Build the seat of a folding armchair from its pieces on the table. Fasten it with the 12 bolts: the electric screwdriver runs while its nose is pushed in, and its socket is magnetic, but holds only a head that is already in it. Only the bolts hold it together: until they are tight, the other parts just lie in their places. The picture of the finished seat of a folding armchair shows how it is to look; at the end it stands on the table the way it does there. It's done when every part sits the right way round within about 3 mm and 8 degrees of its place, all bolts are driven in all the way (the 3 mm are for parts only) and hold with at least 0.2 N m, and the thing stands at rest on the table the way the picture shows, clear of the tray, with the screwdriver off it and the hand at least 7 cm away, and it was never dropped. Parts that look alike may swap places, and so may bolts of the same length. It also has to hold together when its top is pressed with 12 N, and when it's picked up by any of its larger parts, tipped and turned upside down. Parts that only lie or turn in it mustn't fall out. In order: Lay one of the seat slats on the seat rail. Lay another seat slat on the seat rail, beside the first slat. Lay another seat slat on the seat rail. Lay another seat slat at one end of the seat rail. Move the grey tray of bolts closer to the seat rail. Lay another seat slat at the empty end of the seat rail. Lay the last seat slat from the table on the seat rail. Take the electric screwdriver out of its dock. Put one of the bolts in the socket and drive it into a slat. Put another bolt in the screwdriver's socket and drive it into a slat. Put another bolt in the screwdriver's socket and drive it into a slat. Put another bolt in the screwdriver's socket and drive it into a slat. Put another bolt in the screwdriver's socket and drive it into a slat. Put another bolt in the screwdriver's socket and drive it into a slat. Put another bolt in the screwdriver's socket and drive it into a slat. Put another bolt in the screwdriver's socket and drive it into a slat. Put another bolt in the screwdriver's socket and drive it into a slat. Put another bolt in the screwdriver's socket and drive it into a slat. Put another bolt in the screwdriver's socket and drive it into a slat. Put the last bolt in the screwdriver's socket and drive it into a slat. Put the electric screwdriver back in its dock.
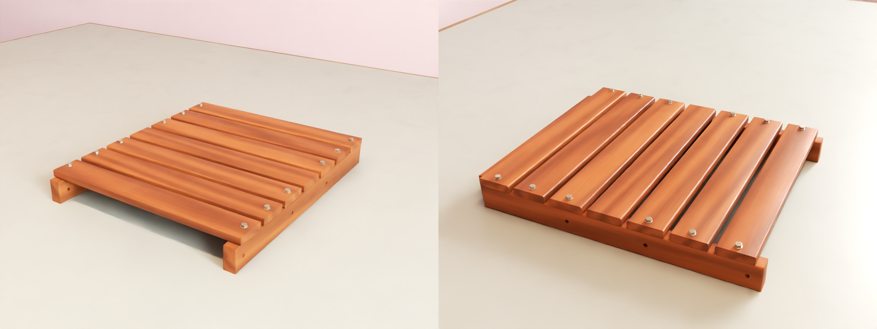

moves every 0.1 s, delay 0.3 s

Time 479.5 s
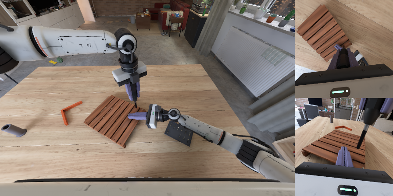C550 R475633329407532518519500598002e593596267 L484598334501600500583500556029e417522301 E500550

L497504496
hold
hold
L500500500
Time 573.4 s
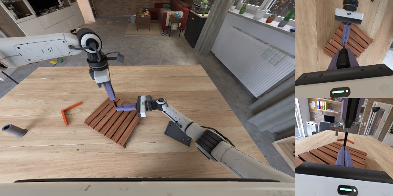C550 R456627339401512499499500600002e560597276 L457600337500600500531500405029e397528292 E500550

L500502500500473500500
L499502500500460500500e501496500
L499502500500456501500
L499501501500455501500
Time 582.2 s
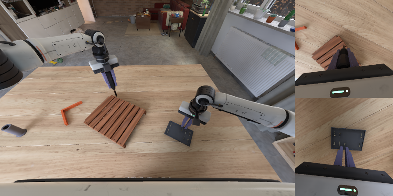C550 R555639313499600499416500555009e619566271 L449608366501600499583500556029e412533301 E500550

hold
hold
hold
hold
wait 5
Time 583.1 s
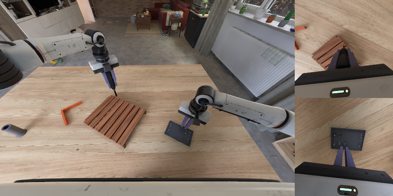C550 R555639313499600499416500555009e619566271 L449608366501600499583500556029e412533301 E500550

hold
hold
hold
hold
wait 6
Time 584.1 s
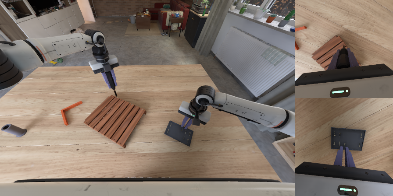C550 R555639313499600499416500555009e619566271 L449608366501600499583500556029e412533301 E500550

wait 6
R500501500 L499500500
R499505498 L497501502
R498508496500500500505 L497502502
R497509496 L499502501
R497508497 L500501501
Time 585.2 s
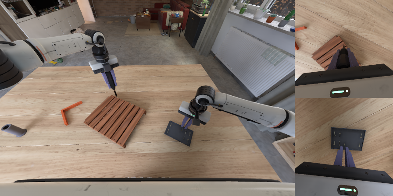C550 R555639313499600499416500555009e619566271 L449608366501600499583500556029e412533301 E500550

R498507499 L500501500
R500506500
R500504500 L500500500
R500503500 L500500500
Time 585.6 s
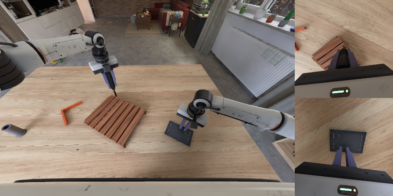C550 R554643311499600499416500555014e618567271 L448609367501600499583500556029e413533301 E500550

R500503500 L500501500
R501502499501500500503 L500501500
R501501500
R501501500 L500500499
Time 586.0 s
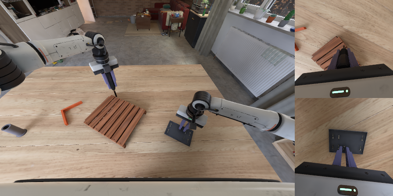C550 R554645311499600499416500555014e618568271 L448610367501600499583500556029e413534301 E500550

R500502501500500500495
L500500500
R500501500 L500500501
R500501499500500500482 L500501500
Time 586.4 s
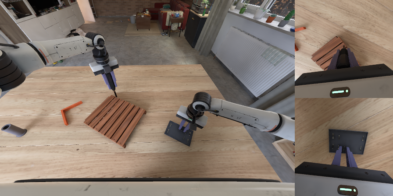C550 R554645311499600500416500555017e618568270 L448610367501600499583500556029e413534301 E500550

L500501500
L500501500
hold
R500501500
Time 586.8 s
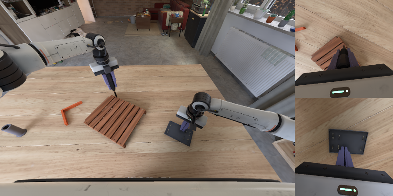C550 R554646312500600500416500555002e618569271 L448611367501600499583500556029e413535301 E500550

hold
L500499500
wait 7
R500495500 L500500500
R499487499 L500502500
R497477500 L500503500
R494470501 L500502500
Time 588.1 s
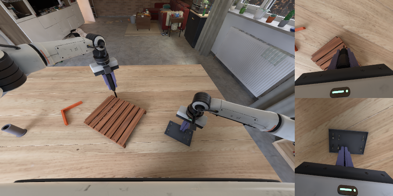C550 R554646311500600500416500555002e618569271 L448612367501600499583500556029e413535301 E500550

R487464503 L500502500
R479459506 L500504500
R469463507497502503500 L500505500
R458472507494504509500 L499506500
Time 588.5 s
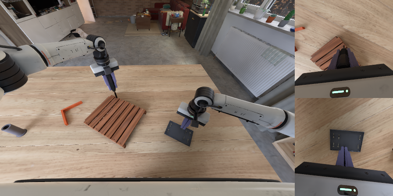C550 R553636312499600500416499555002e618566272 L448613367501600499583500556029e413535301 E500550

R450484505491507516500
R445496503489509522500 L499505500
R444502503487512525500
R445502505486514525500 L500505500
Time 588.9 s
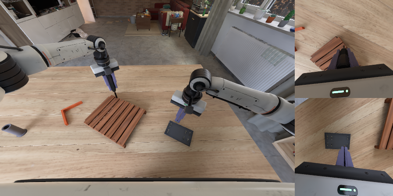C550 R539621315493600496418497557002e610563282 L448613367501600499583500556029e413536302 E500550

R445498508486515525500
R445495510486517525500 L500505500
R445493514486519524500
R445491519485521523500 L500506500
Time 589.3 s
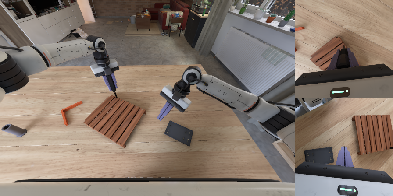C550 R518619316462591483430484570002e603571284 L448614367501600499583500556029e413536302 E500550

R448491523484523522500
R451492527483524522500
R456501527485521519500
R461516524489516513500
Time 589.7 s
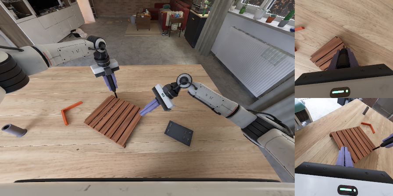C550 R491615323424563481463482591002e594582282 L448614367501600499583500556029e413536302 E500550

R466531519493511507500
R471541513
R474539508500502500500
R475530504 L499505500
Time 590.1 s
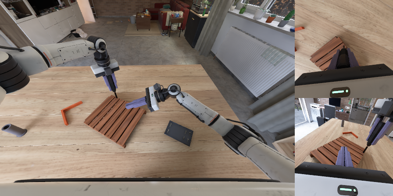C550 R473615333408538493491497600002e581592278 L448614367500600499583500556029e413536302 E500550

R480520502
R487511501 L499506500
R494507501 L500506500
R498506501
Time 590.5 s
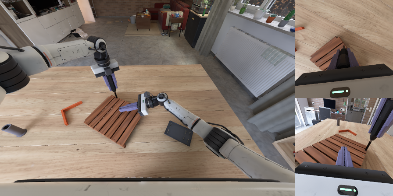C550 R459631338406533498498501600002e566595278 L448614367501600499583500556029e413536302 E500550

R500507501
R500507500
R501508500
hold
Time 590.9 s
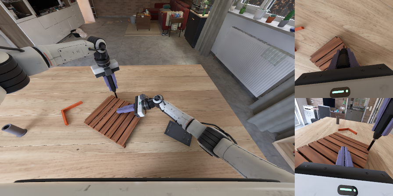C550 R455635339406534498498500600002e561595279 L448614367501600499583500556029e413536302 E500550

hold
L500506501
hold
hold
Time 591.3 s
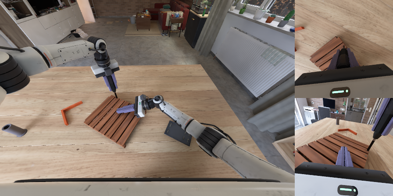C550 R455635339405532498498500600002e561595279 L448614368500600499583500556029e413536302 E500550

hold
hold
hold
L499506500
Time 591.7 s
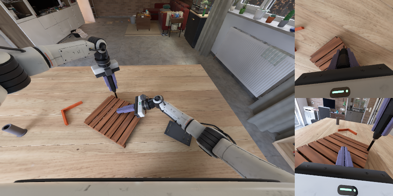C550 R455635339405532498498500600002e561595279 L448615368500600499583501556029e414537302 E500550

hold
hold
hold
hold
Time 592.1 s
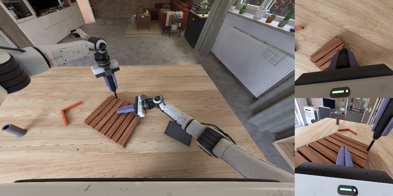C550 R455635339405532498498500600002e561595279 L448615368500600499583501556029e413537302 E500550

L500506500
hold
hold
hold
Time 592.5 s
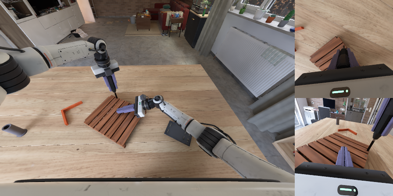C550 R455635339405532498498500600002e561595279 L448615368500600499583500556029e413537302 E500550

hold
L500506500
hold
hold
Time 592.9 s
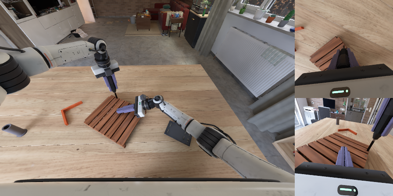C550 R455635339405532498498500600002e561595279 L448615368500600499583500556029e413537302 E500550

hold
hold
hold
hold
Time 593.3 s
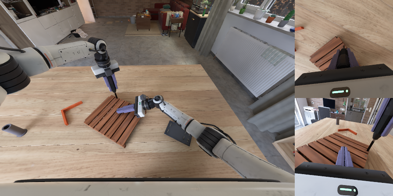C550 R455635339405532498498500600002e561595279 L448615368500600499583500556029e413537302 E500550

hold
hold
hold
hold
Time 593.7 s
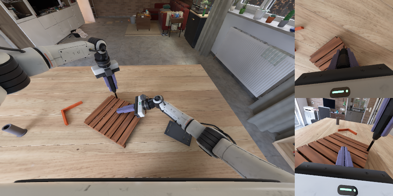C550 R455635339405532498498500600002e561595279 L448615367500600499583500556029e413537302 E500550

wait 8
L499502500
L499497500
L499493500
L500488500
L502483494
L504483486e489486495
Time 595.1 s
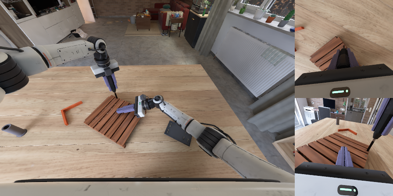C550 R455635338405532498498500600002e561595279 L448614367501600499583500556029e413536302 E500550

R501503500 L506479478
R501496500500500499500 L509474472
R501487500500500506500 L511472467
R501479500500500514500 L512473463
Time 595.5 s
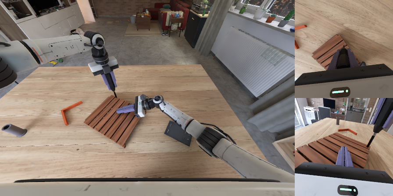C550 R455635338405532498498500600002e561596279 L449607363500600499583500556029e410532300 E500550

R502483500500500515500 L512482461
R501488500499500512500 L512492461
R500493500499500508500 L509500471
L506505483
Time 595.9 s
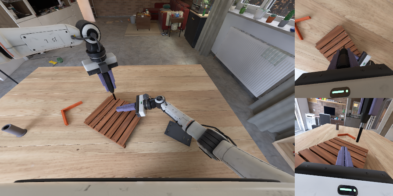C550 R456629338402521498498500600002e561597277 L454596348500600500583500556029e401525295 E500550

L503505492
hold
hold
hold
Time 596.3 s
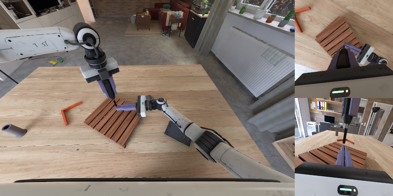C550 R456626339401511498498501600002e559598276 L457597336500600499583500556029e397524292 E500550

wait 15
L500500500
L498501503
L497503506
L498503504
L499502501
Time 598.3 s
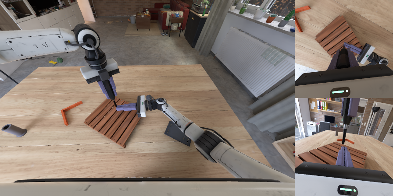C550 R456626339401511498498500600002e559598276 L457597336500600499583500556029e397524292 E500550

L500501500
L500501500
L500501500
L500501500
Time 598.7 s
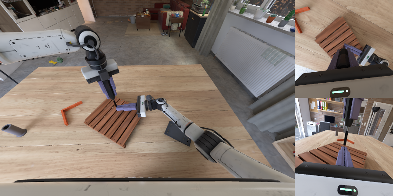C550 R456626338401511498498500600002e559598276 L456598338500600499583500556029e397525292 E500550

L499501500
L499501500
L500501500
L500501500500503501500
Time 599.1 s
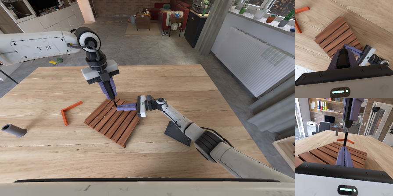C550 R456626339401511498498500600002e559598276 L456599338500600499583500556029e397526292 E500550

L500501500500520501500e501498500
L500501500501537500500
L500501500501544500500
L501502500500545500500
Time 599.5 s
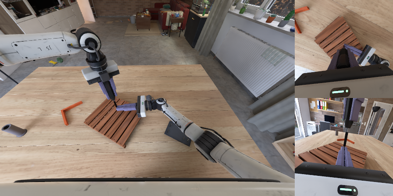C550 R456627338401512498498501600002e559598276 L456600338500600499584500555029e397526292 E500550

L501502500500545501500
L501502499500545501500e501501501
L501502499500545500500
L501502499500545500500
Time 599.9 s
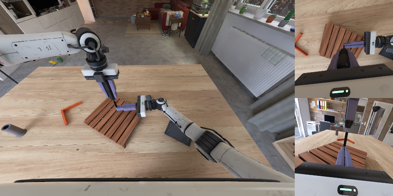C550 R456626339401512498498501600001e559598276 L456600338500600499600500504029e397526292 E500550

L501502499500545500500
L501502499500545500500
L500502499500543500500e499500499
L500501499500538500500
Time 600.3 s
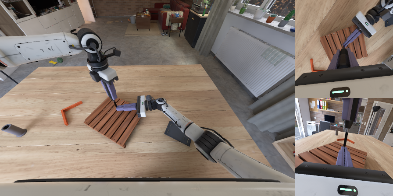C550 R456627339401512498498501600001e559598276 L457600338499600499579500439029e397528293 E500550

L500501499500521500500
L500502499500502500500
L500502500500494500500
L500501500500493500500
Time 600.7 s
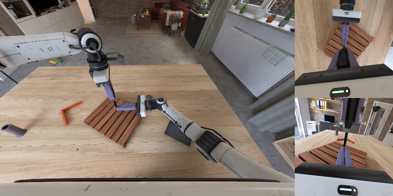C550 R456626339401512498498500600001e559598276 L457600337499600500524500403029e397527292 E500550

L500501499500492500500
L500501499500492500500
L500502499500493500500
L500502500500493500500
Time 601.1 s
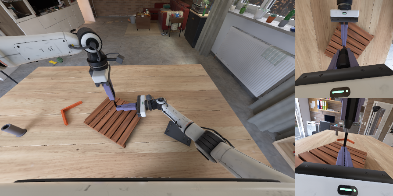C550 R456626339401512498498501600001e559598276 L457599337499600500519500402029e397528292 E500550

hold
hold
L500502499500499500500
hold
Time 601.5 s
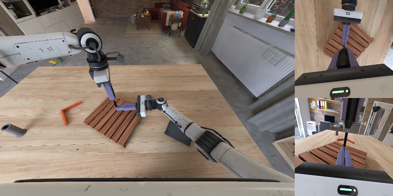C550 R456626339401512498498500600001e559598276 L457599337499600500529500404029e397528292 E500550

hold
hold
hold
hold
hold
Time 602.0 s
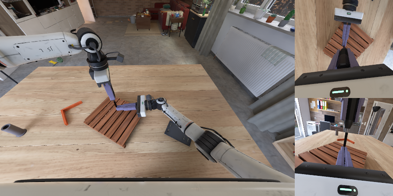C550 R456626338401512498498500600001e559598276 L457600337499600500530500405029e397528292 E500550

hold
hold
L500501500500492500500
L500501500500474500500
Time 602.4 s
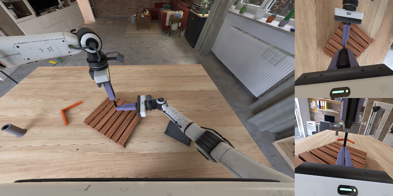C550 R456626338401512498498500600001e559598276 L457600337499600500530500405029e397528292 E500550

L500502500500460500500
L500502500500455500500
L500502500500454500500e501496500
L500501500500453500500
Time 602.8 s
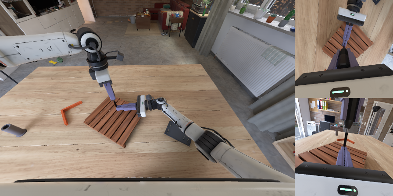C550 R456626339401512498498500600001e559598276 L457599338499600500546500411029e397527292 E500550

L500501500500453500500
L499501500500454500500
L499501500500455500500
L499501499500455500500
